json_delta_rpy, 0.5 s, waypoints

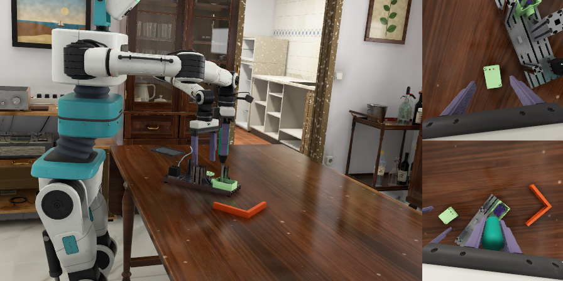R 508 17 917, 1 0 -100, 1 -100 0, 37. L 456 222 825, 5 -4 -100, -72 -69 -1, 95. Base. Camera 319 -1539 1292, 9 97 -21, 99 -8 7

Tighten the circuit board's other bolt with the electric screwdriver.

{"right": {"position": {"x": -0.1, "y": -0.1, "z": -3.7}, "rotation": {"roll": 0.3, "pitch": -0.4, "yaw": -0.1}, "grip": 0.00}, "left": {"position": {"x": 0.3, "y": 0.0, "z": -0.2}}, "base": {"forward": 0.5, "left": 0.1, "turn_left": 0.0}}
